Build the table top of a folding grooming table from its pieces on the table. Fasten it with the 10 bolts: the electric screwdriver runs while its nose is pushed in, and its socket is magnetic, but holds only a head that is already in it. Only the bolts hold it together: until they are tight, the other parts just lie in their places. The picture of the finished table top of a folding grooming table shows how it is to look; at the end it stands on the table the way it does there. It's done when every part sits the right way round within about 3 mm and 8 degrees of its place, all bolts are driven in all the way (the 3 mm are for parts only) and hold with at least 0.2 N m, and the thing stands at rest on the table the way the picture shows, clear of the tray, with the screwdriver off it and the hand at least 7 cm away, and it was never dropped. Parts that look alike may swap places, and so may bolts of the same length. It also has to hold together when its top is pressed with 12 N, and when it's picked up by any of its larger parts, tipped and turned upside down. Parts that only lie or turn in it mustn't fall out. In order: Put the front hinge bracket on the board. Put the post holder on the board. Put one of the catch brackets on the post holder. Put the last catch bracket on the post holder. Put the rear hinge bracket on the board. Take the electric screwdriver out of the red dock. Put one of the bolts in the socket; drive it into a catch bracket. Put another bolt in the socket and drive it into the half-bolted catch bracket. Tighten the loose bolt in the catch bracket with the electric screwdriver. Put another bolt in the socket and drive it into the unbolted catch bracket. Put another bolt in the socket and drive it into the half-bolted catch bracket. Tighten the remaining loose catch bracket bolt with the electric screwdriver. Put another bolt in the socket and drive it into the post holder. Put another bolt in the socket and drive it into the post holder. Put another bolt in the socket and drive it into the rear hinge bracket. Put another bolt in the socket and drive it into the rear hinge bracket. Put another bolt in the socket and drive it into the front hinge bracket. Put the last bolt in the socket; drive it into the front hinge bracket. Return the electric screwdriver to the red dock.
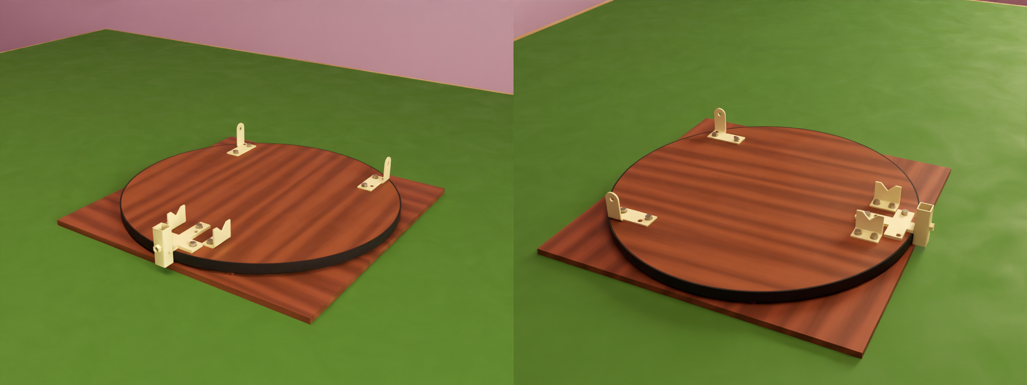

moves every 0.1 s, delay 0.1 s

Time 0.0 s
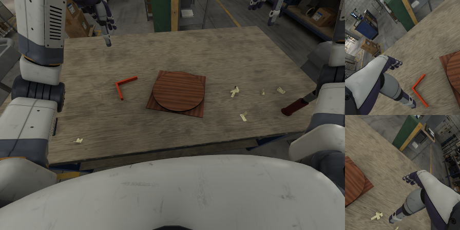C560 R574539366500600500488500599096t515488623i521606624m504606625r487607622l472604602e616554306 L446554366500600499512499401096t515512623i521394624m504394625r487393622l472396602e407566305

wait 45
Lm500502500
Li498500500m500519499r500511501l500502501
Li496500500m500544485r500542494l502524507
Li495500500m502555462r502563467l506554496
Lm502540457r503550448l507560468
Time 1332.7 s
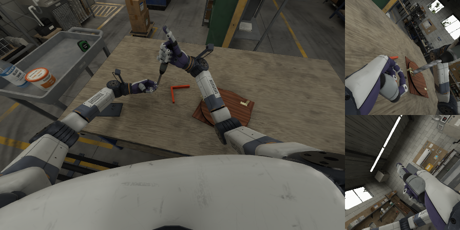C560 R490563350440465428439463569000t568594580i522536566m506532559r489529556l473536568e562616296 L481621359589506455457479412000t518460606i519448608m506456566r490458559l478459553e400598283

hold
hold
R500499500
hold
hold
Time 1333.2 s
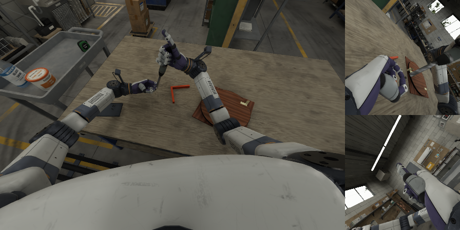C560 R489565350441466427437462568000t568594580i522536566m506532559r489529556l473536568e561616296 L481621359589506456458479412000t518460606i519448608m506456566r490458559l478459553e400598283

R500500499501500500500
hold
hold
R500499500
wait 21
Li500502499
hold
hold
hold
hold
hold
L500499501
L501497502
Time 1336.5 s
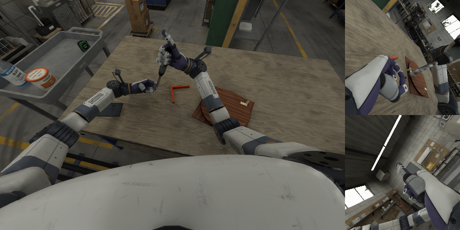C560 R489565350441466427437462568000t568594580i522536566m506532559r489529556l473536568e561616296 L481621359589506456458479412000t518460606i519448608m506456566r490458559l478459553e400598283

L501496502
L501496501
L501497500
L501498500
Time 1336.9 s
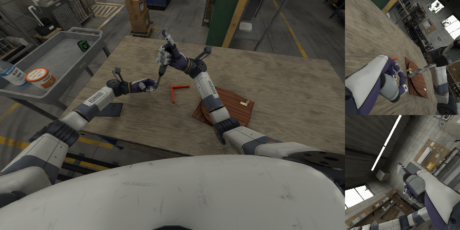C560 R489565350441466427437462568000t568594580i522536566m506532559r489529556l473536568e561616296 L482620360589506456458479412000t518460606i519448608m506456566r490458559l478459553e400598284

hold
L501499500
hold
hold
hold
hold
hold
hold
hold
hold
hold
hold
hold
hold
L500499500
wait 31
L500500499
L500499499
L500498499
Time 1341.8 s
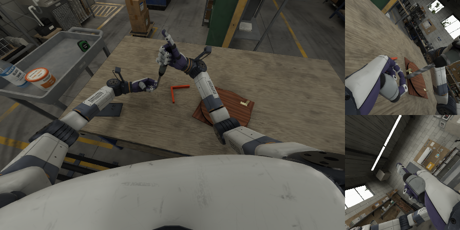C560 R489565350441466427437462568000t568594580i522536566m506532559r489529556l473536568e561616296 L482619360589506456458479412000t518460606i519448608m506456566r490458559l478459553e400597284

L500497500
L501498500
L501498500
hold
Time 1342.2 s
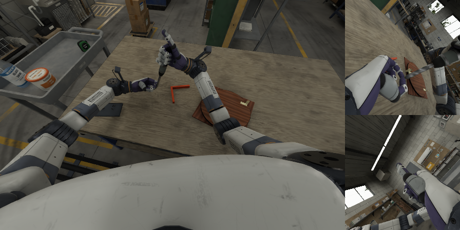C560 R489565350441466427437462568000t568594580i522536566m506532559r489529556l473536568e561616296 L482618360589506456458479412000t518460606i519448608m506456566r490458559l478459553e400597284

hold
L500499499
L500498499
hold
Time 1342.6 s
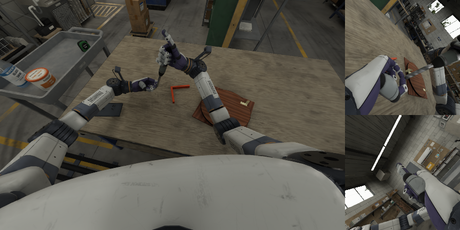C560 R489565350441466427437462568000t568594580i522536566m506532559r489529556l473536568e561616296 L482618360589506456458479412000t518460606i519447608m506456566r490458559l478459553e399597284

hold
hold
hold
hold
hold
hold
hold
hold
hold
hold
hold
hold
hold
hold
Lt501496498
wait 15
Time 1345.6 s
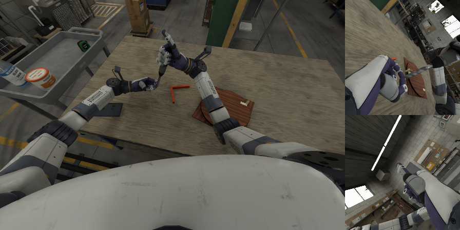C560 R489565350441466427437462568000t568594580i522536566m506532559r489529556l473536568e561616296 L482617360589506456458479412000t518460606i519447608m506456566r490458559l478459553e399597284

Lt501497498i500502499
Lt500499499i500501500
Lt500501500i500499500
Lt500503500i500497500
Lt500504500i500496500
Lt500502500i499496500m500500502r500500502l500500501
Lt500501500m500501505l500501504
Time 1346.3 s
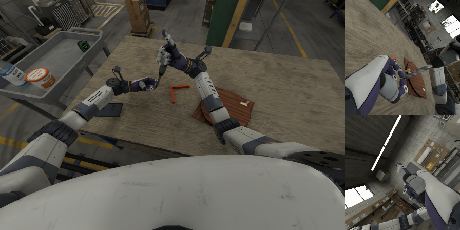C560 R489565350441466427437462568000t568594580i522536566m506532559r489529556l473536568e561616296 L482617360589506456458479412000t518463606i519444608m506456566r490458559l478459553e399597284

hold
Lm500500505r500500502l501501503
Lm500500502l501501503
Lm500500502r500500502l500500502
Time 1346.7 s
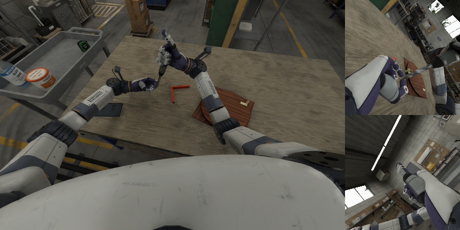C560 R489565350441466427437462568000t568594580i522536566m506532559r489529556l473536568e561616296 L482617360589506456458479412000t518464606i518442608m506457572r490458562l479460558e399597284

L496500502m500500502r500500502l500500501
L491500504r500500502
L484500507
L479501509500500501500r500501501
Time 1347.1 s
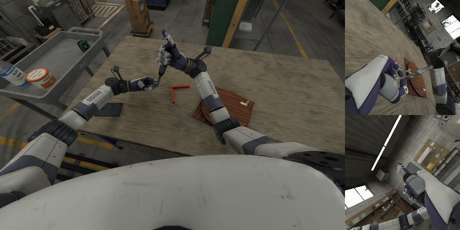C560 R489565350441466427437462568000t568594580i522536566m506532559r489529556l473536568e561616296 L480618361589506455457479412000t518464606i518442608m506457574r490459564l478461559e399597284

R510502500500503498500 L490499506502498506500r500501501
R524506501500508496500 L510495500504496513500t500501500r500501501e484484500
R538509501499513494500 L529490493506494520500t500500501
R547511501499515492500e545507475 L538486490508492525500i500501500
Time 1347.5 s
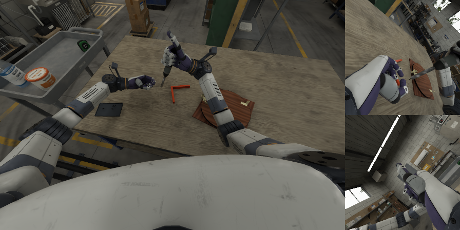C560 R496567350435468431441465573000t568594580i522536566m506532559r489529556l473536568e566617293 L479617363589518459463478410000t518464606i518442608m506457574r490460565l479461559e397593285

R544510502499514492500 L536486491508492524500t500498499i500503499m500500499
R537509502499512493500 L529488493507493521500t500497498i501504498m500500497r500500497l500500498
R530508502499510495500 L525491495506493518500t500499500i500500499m500500501r500500501l500500501
R529508502499510495500 L523491494506494517500i500499501r500500501
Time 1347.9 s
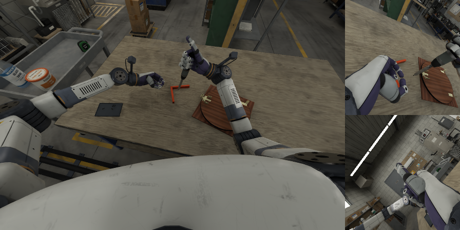C560 R511571352420474446453472584000t568594580i522536566m506532559r489529556l473536568e581619284 L492614360582550472480478404000t518462605i519445607m506457572r490460564l478461558e390575290

R530507501500510495500 L524491493505495517500t500501501e515449524
R530506500500510495500e525497482 L524492493505495517500m500499500
R529507500499510495500 L524492494505494517500
R534510502499512493500 L527492493506492519500e528489520
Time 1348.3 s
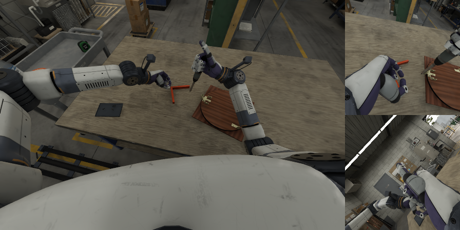C560 R522575352412478457462475589000t568594580i522536566m506532559r489529556l473536568e591619276 L500612358571568481491482402000t518463606i519443608m506457574r490460566l478461560e395557300

R543511503499514492500 L532489492507492521500
R546513502499515492500 L533489492508492522500
R541515501498513493500 L530491494507493520500
R527518501499509495500 L524493495505494516500e544481517
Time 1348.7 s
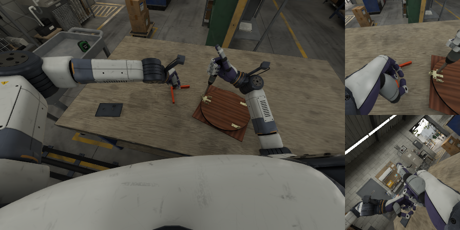C560 R540581354403487478480481596000t568594580i522536566m506532559r489529556l473536568e601617265 L513608355548588497507493400000t518463606i519443608m506456574r490460566l478461560e409551308

R513521502500505497500e503503488 L517496496503496512500
R503520502 L510498498502497508500
R500515501
R499512499 L500502498500500501500
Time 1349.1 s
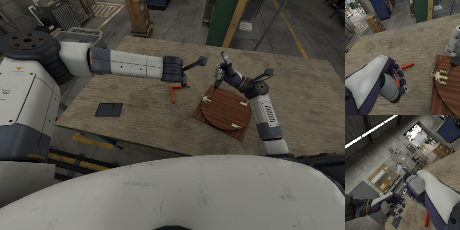C560 R546588355402490484486482597000t568594580i522536566m506532559r489529556l473536568e603617259 L519606354534594504513500401000t518463606i519443608m506456574r490460566l478461560e424544314

R499503500500500499500
R500500500
hold
hold
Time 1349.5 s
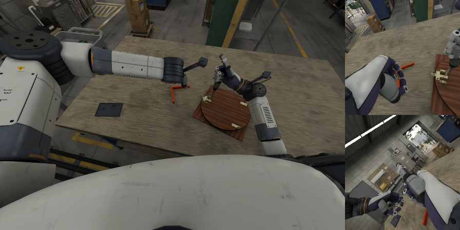C560 R546590355402491484486483597000t568594580i522536566m506532559r489529556l473536568e602618259 L519606354534594504512499401000t518463606i519443608m506456574r490460566l478461560e425544314

hold
hold
hold
hold
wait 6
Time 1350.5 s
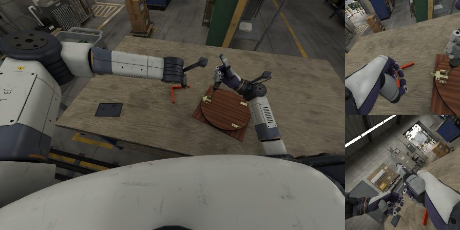C560 R546590355402491484486483597000t568594580i522536566m506532559r489529556l473536568e602618259 L519606354534594504512499401000t518463606i519443608m506456574r490460566l478461560e425544314

hold
hold
hold
hold
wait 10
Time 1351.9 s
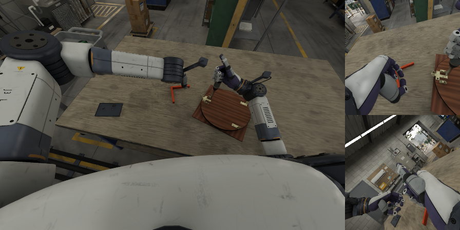C560 R546590355402491484486483597000t568594580i522536566m506532559r489529556l473536568e602618259 L519606354534594504512499401000t518463606i519443608m506456574r490460566l478461560e425544314

hold
hold
hold
hold
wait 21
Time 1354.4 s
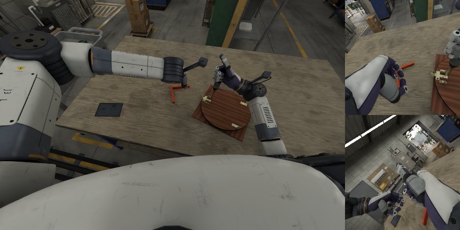C560 R546590355402491484486483597000t568594580i522536566m506532559r489529556l473536568e602618259 L519606354534594504512499401000t518463606i519443608m506456574r490460566l478461560e425544314

hold
hold
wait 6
R500500500
R499501501
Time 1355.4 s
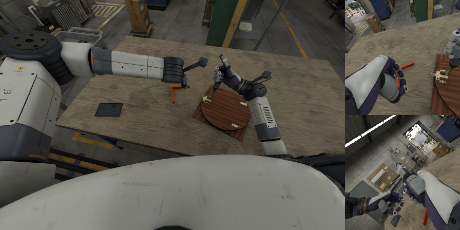C560 R546590355402491484486483597000t568594580i522536566m506532559r489529556l473536568e602618259 L519606354534594504512499401000t518463606i519443608m506456574r490460566l478461560e425544314

R499503501
R499505501
R500506500
R500505499
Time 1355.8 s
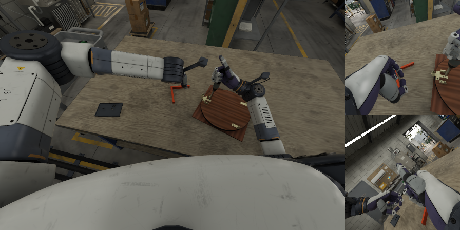C560 R545592355402491484486483597000t568594580i522536566m506532559r489529556l473536568e602619259 L519606354534594504512499401000t518463606i519443608m506456574r490460566l478461560e425544314

R500503499
hold
R500499500500500499500
hold
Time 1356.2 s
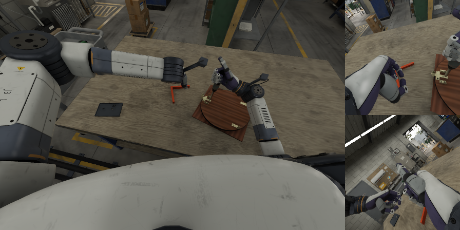C560 R545593355402491484486483597000t568594580i522536566m506532559r489529556l473536568e601619259 L519606354534594504512499401000t518463606i519443608m506456574r490460566l478461560e425544314

hold
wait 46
R499500500
hold
R499501500
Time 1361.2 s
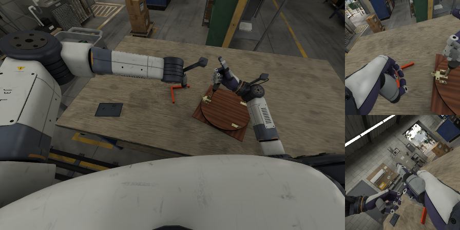C560 R545593355402491484486483598000t568594580i522536566m506532559r489529556l473536568e601619259 L519606354534594504512499401000t518463606i519443608m506456574r490460566l478461560e425544314

hold
R500501500
R500502500
R500502499
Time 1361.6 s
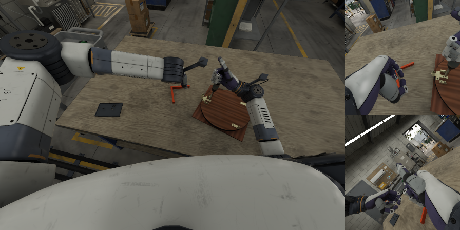C560 R545594355402491484486483598000t568594580i522536566m506532559r489529556l473536568e601619259 L519606354534594504512499401000t518463606i519443608m506456574r490460566l478461560e425544314

hold
R500500500
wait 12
R500501499
R500502499
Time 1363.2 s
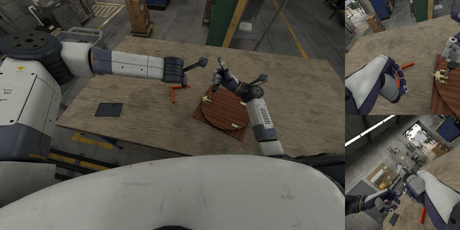C560 R545595355402491484486483598000t568594580i522536566m505532559r489529556l473536568e601619259 L519606354534594504512499401000t518463606i519443608m506456574r490460566l478461560e425544314

R500502500
hold
R499500500
Ri500500496
R500500500
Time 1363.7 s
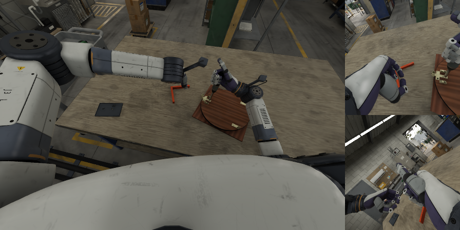C560 R545595355402491484486483598000t568594580i522536566m505532559r489529556l473536568e600620259 L519606354534594504512499401000t518463606i519443608m506456574r490460566l478461560e425544314

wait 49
R500501500
R500502500
R500504500
R500505500
R500506500
R500506500
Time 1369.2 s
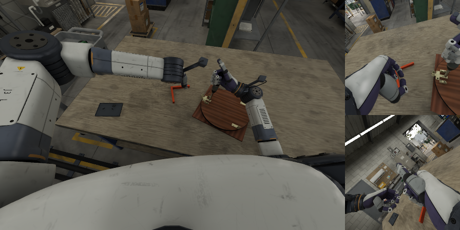C560 R545596355402492484486483597000t568594580i522536566m506532559r489529556l473536568e600620259 L519606354534594504512500401000t518463606i519443608m506456574r490460566l478461560e425544314

hold
R501505501
hold
hold
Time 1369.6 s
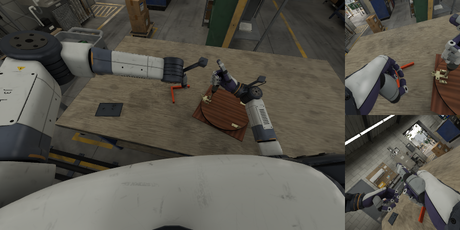C560 R545597355402492484486482597000t568594580i522536566m506532559r489529556l473536568e600620259 L519606354534594504512500401000t518463606i519443608m506456574r490460566l478461560e425544314

hold
hold
hold
hold
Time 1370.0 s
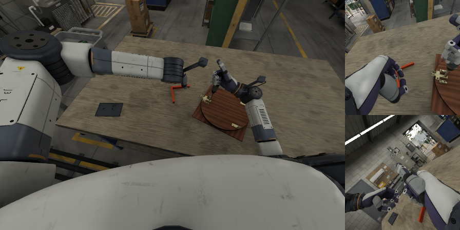C560 R545597355402492484486482597000t568594580i522536566m506532559r489529556l473536568e600620259 L519606354534594504512500401000t518463606i519443608m506456574r490460566l478461560e425544314

hold
R501505501
hold
hold
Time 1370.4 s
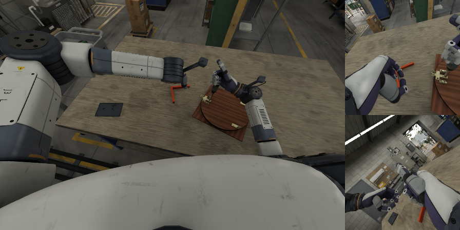C560 R545597355402492484486482597000t568594580i522536566m506532559r489529556l473536568e600620259 L519606354534594504512500401000t518463606i519443608m506456574r490460566l478461560e425544314

hold
hold
hold
hold
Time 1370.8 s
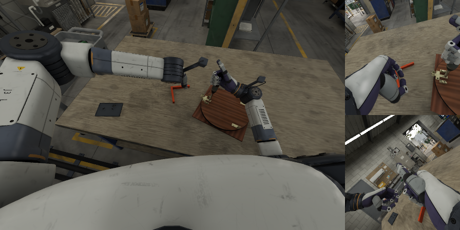C560 R545597355402492484486482597000t568594580i522536566m506532559r489529556l473536568e600620259 L519606354534594504512500401000t518463606i519443608m506456574r490460566l478461560e425544314

hold
hold
hold
R501505501
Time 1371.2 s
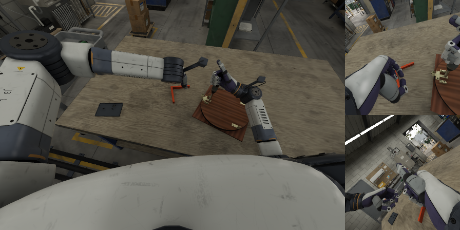C560 R545597355402492484486482597000t568594580i522536566m506532559r489529556l473536568e600620259 L519606354534594504512500401000t518463606i519443608m506456574r490460566l478461560e425544314

hold
hold
hold
hold
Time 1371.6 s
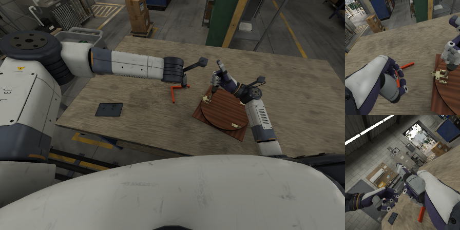C560 R545597355402492484486482597000t568594580i522536566m506532559r489529556l473536568e600620259 L519606354534594504512500401000t518463606i519443608m506456574r490460566l478461560e425544314

R501505501
hold
hold
hold
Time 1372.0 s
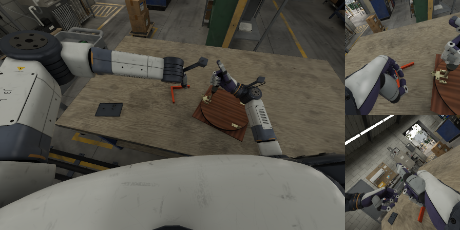C560 R545598355402492484486483597000t568594580i522536566m506532559r489529556l473536568e600620259 L519606354534594504512500401000t518463606i519443608m506456574r490460566l478461560e425544314

hold
hold
hold
Ri500501496r499503496l499501496
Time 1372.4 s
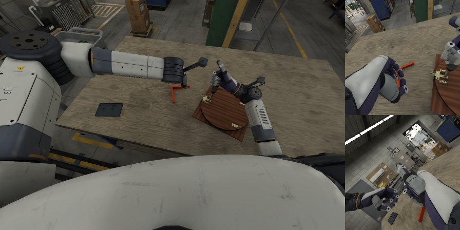C560 R545598355402492484485482597000t568593579i522536565m506531558r489528555l473536567e600620259 L519606354534594504512500401000t518463606i519443608m506456574r490460566l478461560e425544314

hold
R501504500
hold
hold
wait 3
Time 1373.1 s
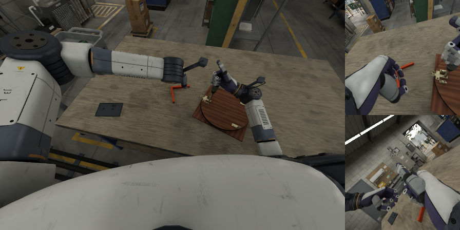C560 R545598355402492484486482597000t568593579i522536565m506532559r489529556l473536568e600620259 L519606354534594504512500401000t518463606i519443608m506456574r490460566l478461560e425544314

hold
R501503501
R501501501
R501500501
R500500501
R500500501
hold
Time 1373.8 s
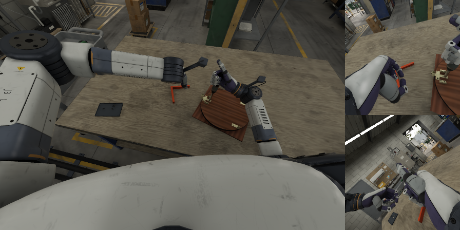C560 R545597355402492484486483597000t568593580i521536565m506532559r489529556l473536568e600620259 L519606354534594504512500401000t518463606i519443608m506456574r490460566l478461560e425544314

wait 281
R500501500
R500500500
R501498500
R500496500
R500492500
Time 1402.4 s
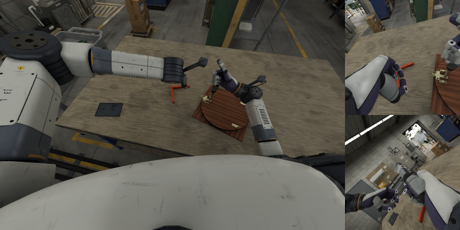C560 R545596355402492484486483598000t568593580i521536565m505532559r489529556l473536567e600620258 L519606354534594504512499401000t518463606i519443608m506456574r490460566l478461560e425544314

R499481500
R499471499
R499464499
R500460500e517486509 L500500500
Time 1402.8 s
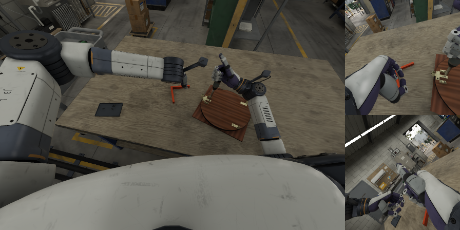C560 R545588355402491484486483597000t568594580i521536565m505532559r489529556l473536567e602618260 L519606354534594504512499401000t518463606i519443608m506456574r490460566l478461560e425544314

R500462501
R501467500
R501473500
R501478500
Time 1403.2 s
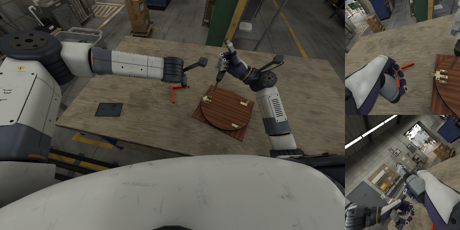C560 R545573355402491484486483598000t568594580i521536565m505532559r489529556l473536567e608613263 L519606354534594504512499401000t518463606i519443608m506456574r490460566l478461560e425544314

R500487500
hold
hold
hold
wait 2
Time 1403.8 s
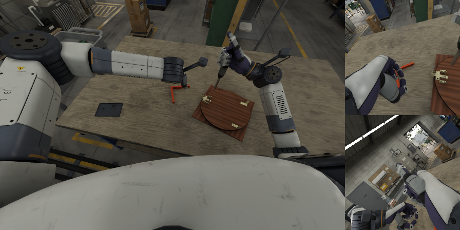C560 R545569355402491484486483598000t568594580i521536565m505532559r489529556l473536567e610611265 L519606354534594504512499401000t518463606i519443608m506456574r490460566l478461560e425544314

hold
Le499504500
L498501500500501501500
L494502500499501502500
L490503501498502504500e494503498
Re502498500 L486504501498503505500
